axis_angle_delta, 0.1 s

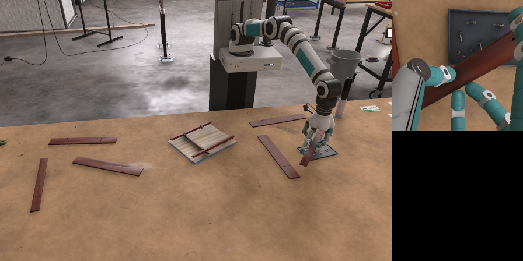R 767 148 88, 0 1 -100, 64 76 1, 20, tips 0 -17 144, 89 -29 145, 10 16 144, -10 15 144, -90 -29 145. Base. Camera 1744 -494 864, -82 11 -56, 14 99 0

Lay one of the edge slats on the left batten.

position: -0.7 -5.1 0.1; rotation: 0.00 0.01 -1.00 10.0; gripper: 0.5; thumb: 0.0 0.2 -0.1; index: 0.0 0.0 0.0; middle: -0.1 -0.2 -0.1; ring: 0.1 -0.2 -0.1; little: 0.0 0.0 0.0
base: 0.0 0.0 0.0
